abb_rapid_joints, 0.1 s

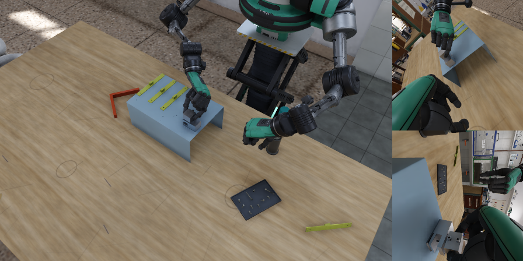R joints 49 33 -52 106 43 -49 -48, 574 -12 186, 75 -1 -66, 2 100 1, 15, tips 14 27 124, 16 68 125, 6 45 63, -10 43 56, -22 42 51. L joints 61 32 -25 67 79 -100 -71, 572 240 210, 4 -1 -100, -3 100 -1, 11, tips 15 -28 124, 15 -65 125, 6 -43 74, -10 -40 66, -21 -39 59. Torso joints 265. Base. Camera 1150 442 1013, -50 -37 -78, -59 81 -1
T_ROB_R: MoveAbsJ [49.1,33.0,-51.6,106.0,42.6,-48.5,-48.4], vmax, fine, tool0;
T_ROB_R: g_MoveTo 14.8;
T_ROB_R: Set_thumb [13.7,26.5,124.0];
T_ROB_R: Set_index [15.6,68.0,125.3];
T_ROB_R: Set_middle [6.1,44.7,62.7];
T_ROB_R: Set_ring [-9.7,42.5,55.8];
T_ROB_R: Set_little [-21.9,41.7,50.9];
T_ROB_L: MoveAbsJ [60.8,32.0,-24.5,66.7,78.9,-100.2,-71.0], vmax, fine, tool0;
T_ROB_L: g_MoveTo 11.1;
T_ROB_L: Set_thumb [15.0,-28.1,124.0];
T_ROB_L: Set_index [15.0,-65.2,125.1];
T_ROB_L: Set_middle [6.4,-43.1,74.1];
T_ROB_L: Set_ring [-9.9,-39.8,66.1];
T_ROB_L: Set_little [-21.4,-38.7,59.4];
Set_torso [265.2];
Set_base [0.0,0.0,0.0];

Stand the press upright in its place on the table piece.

T_ROB_R: MoveAbsJ [48.9,33.4,-51.5,106.3,42.7,-48.4,-48.5], vmax, fine, tool0;
T_ROB_R: g_MoveTo 0.0;
T_ROB_R: Set_thumb [16.1,42.8,119.7];
T_ROB_R: Set_index [17.4,51.1,120.1];
T_ROB_R: Set_middle [6.1,44.0,63.3];
T_ROB_R: Set_ring [-9.9,42.0,56.0];
T_ROB_R: Set_little [-21.3,41.0,51.6];
T_ROB_L: MoveAbsJ [60.9,31.9,-24.5,66.8,78.9,-100.3,-70.9], vmax, fine, tool0;
T_ROB_L: g_MoveTo 11.2;
T_ROB_L: Set_thumb [15.2,-28.0,124.0];
T_ROB_L: Set_index [14.7,-65.4,125.1];
T_ROB_L: Set_middle [6.3,-43.1,74.1];
T_ROB_L: Set_ring [-9.9,-39.9,66.2];
T_ROB_L: Set_little [-21.4,-39.0,58.7];
